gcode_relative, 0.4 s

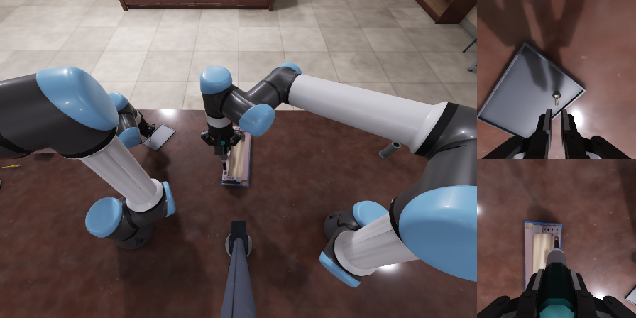R 298 60 251, -1 1 -100, 0 100 1, 29. L 501 456 52, 23 3 -97, -16 99 -1, 11. Camera -94 1 847, 50 0 -87, 1 -100 0

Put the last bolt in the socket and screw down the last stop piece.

T1 G91 G1 X-1.2 Y0.0 Z-7.5 A0.0 B0.0 C0.0 S19.2
T2 G91 G1 X-0.1 Y0.0 Z0.0
